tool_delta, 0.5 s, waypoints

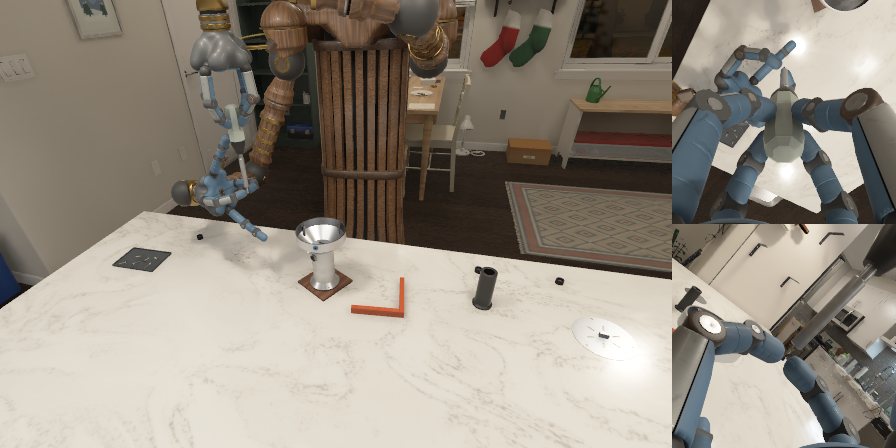R -245 406 825, 83 -23 -50, -52 0 -86, 7, tips 0 -14 162, 138 0 164, 0 13 162, -138 0 164. L -247 219 827, 0 100 -1, 91 0 -41, 27, tips 0 23 177, 23 1 178, 0 -24 178, -23 1 178. Base. Camera 1434, -2 53 85, 100 5 0

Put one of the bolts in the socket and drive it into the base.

R500500500500500500501t500499501i507500494m500500500r493500494 L501544489501501496485t498477486i475503486m497531479r531500480 B500500500
